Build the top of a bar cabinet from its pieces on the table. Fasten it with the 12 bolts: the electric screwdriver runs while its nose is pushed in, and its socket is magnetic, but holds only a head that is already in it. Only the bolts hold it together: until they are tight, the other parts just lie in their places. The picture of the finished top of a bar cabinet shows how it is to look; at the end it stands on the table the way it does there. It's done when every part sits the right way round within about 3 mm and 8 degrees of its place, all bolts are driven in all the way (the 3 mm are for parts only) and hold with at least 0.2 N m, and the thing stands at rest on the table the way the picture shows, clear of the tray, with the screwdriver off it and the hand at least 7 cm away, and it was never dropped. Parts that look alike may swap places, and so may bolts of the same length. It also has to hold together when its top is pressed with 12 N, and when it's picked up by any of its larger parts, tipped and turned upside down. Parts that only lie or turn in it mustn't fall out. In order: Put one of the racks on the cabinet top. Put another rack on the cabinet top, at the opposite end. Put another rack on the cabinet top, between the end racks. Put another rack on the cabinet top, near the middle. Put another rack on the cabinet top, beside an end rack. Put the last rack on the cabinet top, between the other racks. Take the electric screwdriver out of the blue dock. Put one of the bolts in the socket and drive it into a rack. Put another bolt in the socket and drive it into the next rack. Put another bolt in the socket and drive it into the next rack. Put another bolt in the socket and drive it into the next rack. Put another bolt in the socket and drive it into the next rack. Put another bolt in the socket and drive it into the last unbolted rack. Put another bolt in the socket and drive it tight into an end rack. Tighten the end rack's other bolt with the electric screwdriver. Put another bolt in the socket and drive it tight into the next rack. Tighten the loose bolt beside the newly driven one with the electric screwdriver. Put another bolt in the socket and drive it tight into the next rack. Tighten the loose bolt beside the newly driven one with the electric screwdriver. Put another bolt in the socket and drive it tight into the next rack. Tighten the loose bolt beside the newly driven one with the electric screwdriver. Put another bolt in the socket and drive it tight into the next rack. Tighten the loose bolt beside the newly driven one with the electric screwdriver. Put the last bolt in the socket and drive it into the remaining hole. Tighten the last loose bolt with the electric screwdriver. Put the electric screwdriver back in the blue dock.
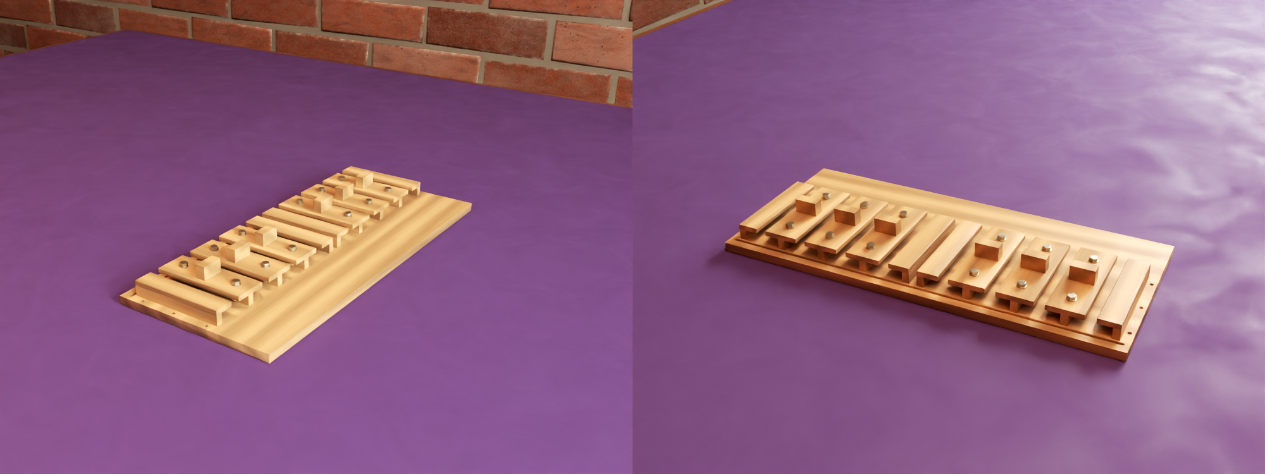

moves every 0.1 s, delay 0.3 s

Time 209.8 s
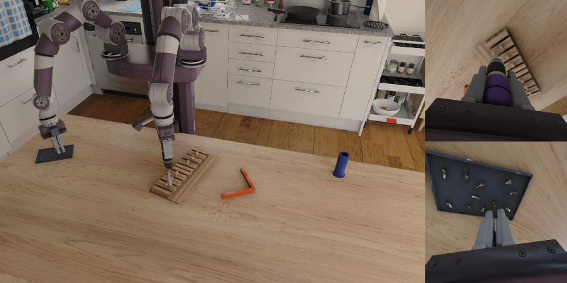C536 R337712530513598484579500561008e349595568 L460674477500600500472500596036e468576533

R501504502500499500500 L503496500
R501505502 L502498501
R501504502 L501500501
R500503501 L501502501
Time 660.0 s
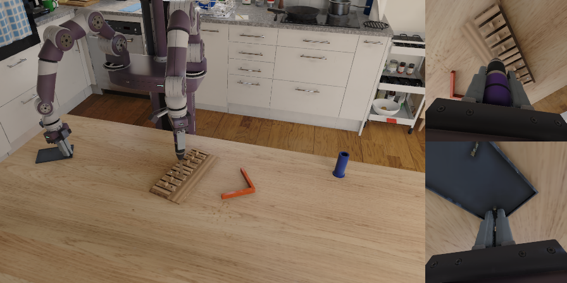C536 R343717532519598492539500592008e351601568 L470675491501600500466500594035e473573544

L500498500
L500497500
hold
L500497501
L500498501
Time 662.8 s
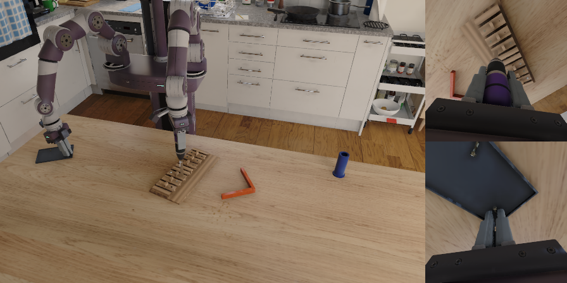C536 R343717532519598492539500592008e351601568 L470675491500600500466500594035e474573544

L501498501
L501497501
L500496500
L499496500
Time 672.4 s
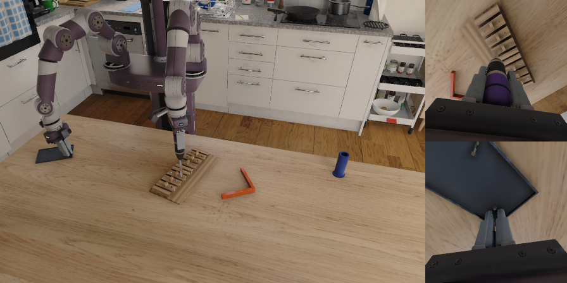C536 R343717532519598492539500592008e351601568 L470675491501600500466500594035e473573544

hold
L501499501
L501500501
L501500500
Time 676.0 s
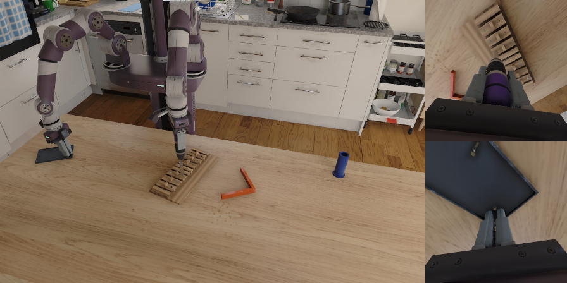C536 R343717532519598492539500592008e351601568 L470675491500600500466500594035e474573544

L500496501
hold
L500496501
L500498501
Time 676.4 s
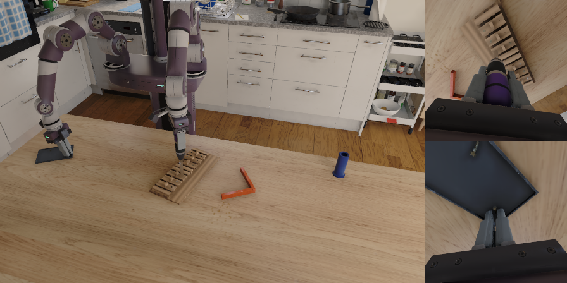C536 R343717532519598492539500592008e351601568 L470675491500600500466500594035e474573544

L499499500
L500500500
L500500501
hold
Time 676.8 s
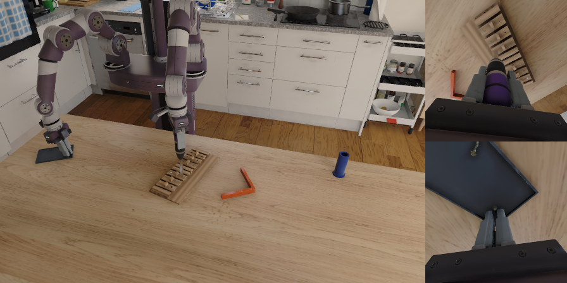C536 R343717532519598492539500592008e351601568 L470674491501600500466500594035e473573544

hold
hold
hold
hold
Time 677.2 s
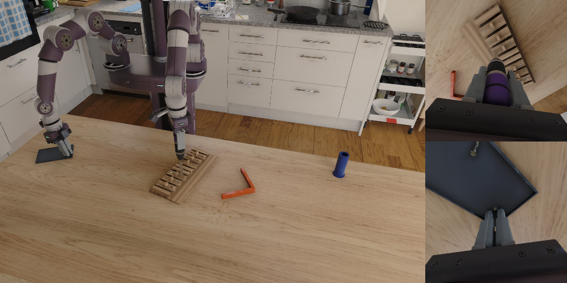C536 R343717532519598492539500592008e351601568 L470675491501600500466500594035e473573544

hold
L500498501
L501497501
L501496501
L500496502
L500498502
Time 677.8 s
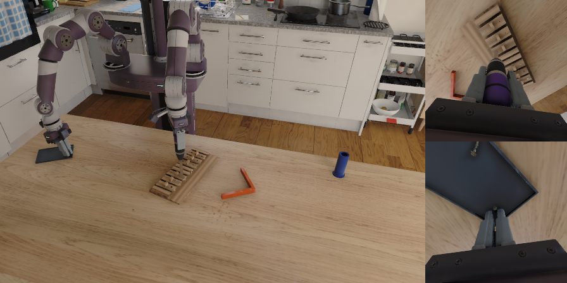C536 R343717532519598492539500592008e351601568 L470675491501600500466500594035e473573544

hold
L501500501
L500500501
L500500501
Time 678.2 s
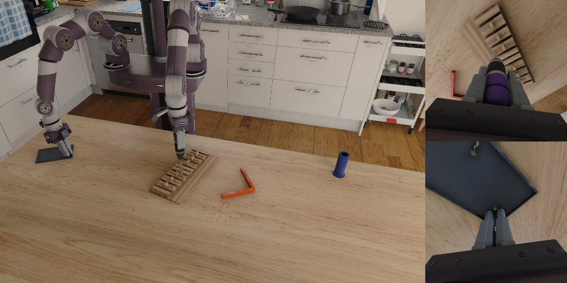C536 R343717532519598492539500592008e351601568 L470674491501600500466500594035e473573545

hold
hold
hold
hold
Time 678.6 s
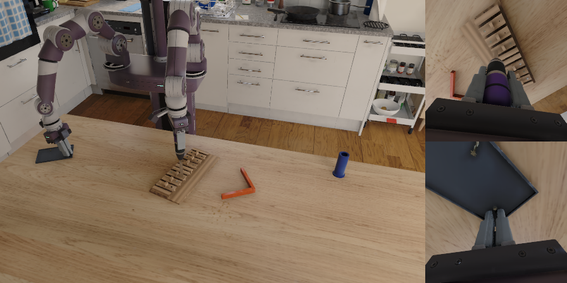C536 R343717532519598492539500592008e351601568 L470675491501600500466500594035e473573544

hold
hold
hold
hold
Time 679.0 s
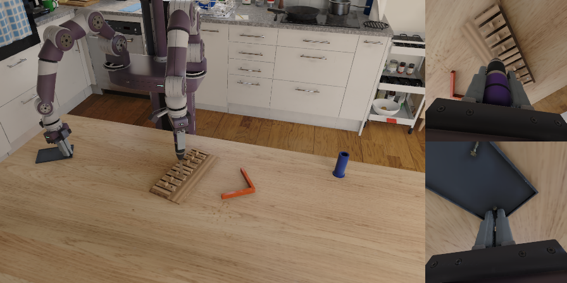C536 R343717532519598492539500592008e351601568 L470675491501600500466500594035e473573544

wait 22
R500499501500500500492
L501501501
L501503501
R501500501 L500504501
L500505501
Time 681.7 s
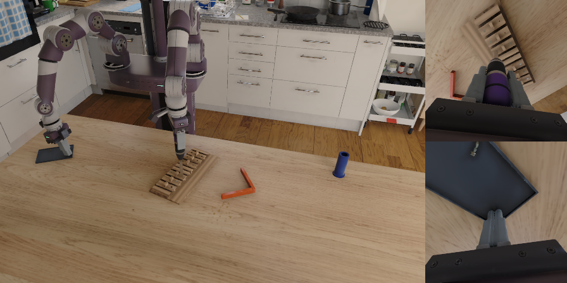C536 R343716532519598492539500592000e351601568 L470675491500600500466500594035e474573544

R501494501
R501486500500501500500
R506479498500506499500 L501503500
R514475495501512498500
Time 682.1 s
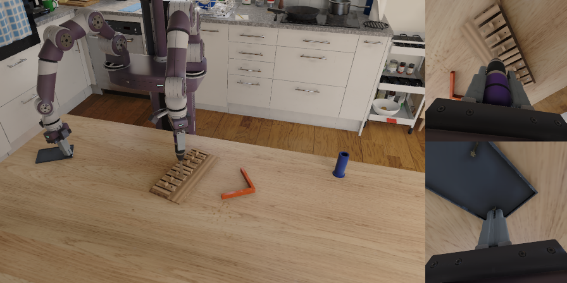C536 R343716532519598492539500592002e351601568 L470676491501600500466500594035e473574544

R528481489504524495500 L501503501
R541490483506536491500
R550497480507543489500
R553498478507545488500
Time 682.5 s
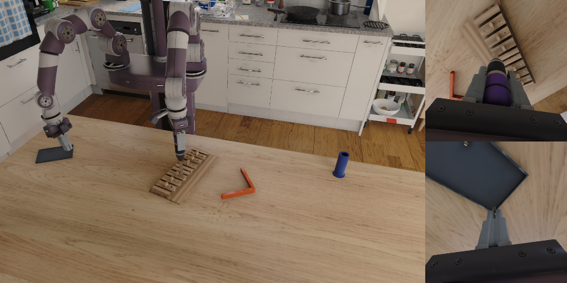C536 R349707529520597490556497583002e356593568 L470676491501600500466500594035e473574543

R554498478508546487500
R554497477509546487500 L500503501
R554497476510545486500
R553497474511545485500
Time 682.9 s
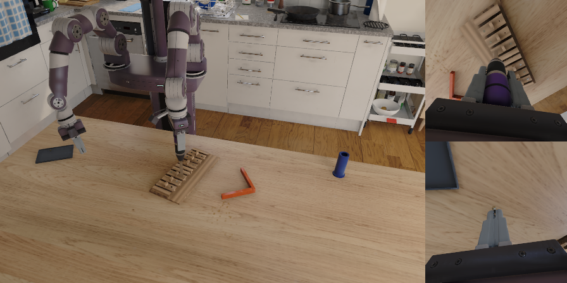C536 R370707520528595485592478532002e366593563 L470676491500600500466500594035e473574544

R553496472512545484500 L501503501
R553495470513544484500
R553495469513544483500
R552495467514544483500 L500503501
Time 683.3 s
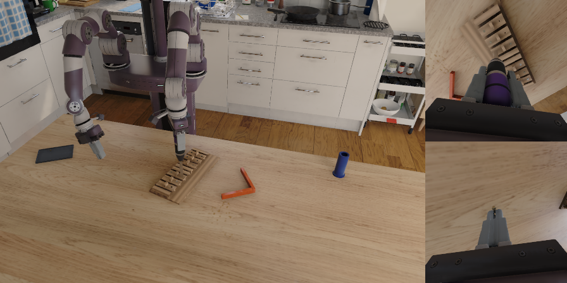C536 R393706510535592480585460465002e377594557 L470676491501600500466500594035e473574543

R550495467515543482500 L500504501
R549495466516542481500
R549496466516541481500
R549496467517541481500
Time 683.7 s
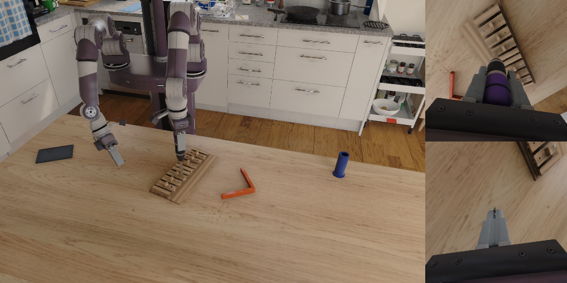C536 R414704496541588475536459416002e388598552 L470676491500600500466500594035e473574543

R547497469517539481500
R544500471516536481500
R535507476512526486500
R524514482507516491500
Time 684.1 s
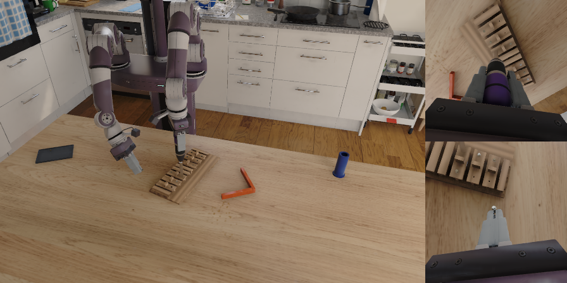C536 R435703483548583470473482405002e398605547 L470677491500600500466500594035e473574543

R515517489503508495500
R509516494
R504512497
R500509499 L500503502
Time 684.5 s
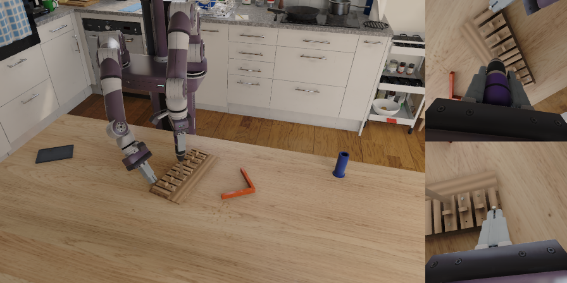C536 R446708475552579468447500415002e404618545 L470677491500600500466500594035e473574543

R498506501 L499503501
R498506502
R498506502
hold
